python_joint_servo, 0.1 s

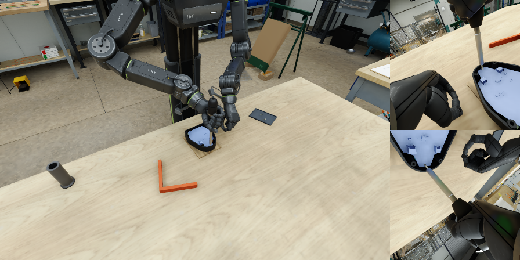R joints 38 54 -71 104 -18 -29 -20, 581 -214 169, 95 -27 -17, 19 90 -40, 0, tips 32 54 86, 16 29 61, 5 28 62, -8 24 60, -19 27 58. L joints 20 0 -51 79 -2 -54 59, 484 -107 41, -2 -34 -94, -100 5 0, 0, tips 15 -34 90, 16 -42 91, 6 -37 54, -8 -36 48, -18 -35 44. Torso joints 803. Base. Camera 947 -495 617, -63 34 -70, 49 87 -1
right.servo_j([0.667, 0.944, -1.245, 1.816, -0.314, -0.502, -0.353])
right.gripper.move(0.000)
right.move_thumb(0.032, 0.054, 0.086)
right.move_index(0.016, 0.029, 0.061)
right.move_middle(0.005, 0.028, 0.062)
right.move_ring(-0.008, 0.024, 0.060)
right.move_little(-0.019, 0.027, 0.058)
left.servo_j([0.355, 0.002, -0.886, 1.377, -0.040, -0.944, 1.035])
left.gripper.move(0.000)
left.move_thumb(0.015, -0.034, 0.090)
left.move_index(0.016, -0.042, 0.091)
left.move_middle(0.006, -0.037, 0.054)
left.move_ring(-0.008, -0.036, 0.048)
left.move_little(-0.018, -0.035, 0.044)
torso.move(0.803)
base.move(0.000, 0.000, 0.000)

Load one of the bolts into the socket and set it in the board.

right.servo_j([0.662, 0.943, -1.243, 1.822, -0.320, -0.509, -0.353])
right.move_thumb(0.029, 0.062, 0.081)
right.move_index(0.016, 0.037, 0.045)
right.move_middle(0.005, 0.037, 0.041)
right.move_ring(-0.009, 0.035, 0.038)
right.move_little(-0.018, 0.033, 0.038)
left.servo_j([0.355, 0.002, -0.886, 1.378, -0.040, -0.944, 1.035])
left.move_thumb(0.015, -0.038, 0.088)
left.move_index(0.016, -0.040, 0.089)
left.move_ring(-0.008, -0.035, 0.049)
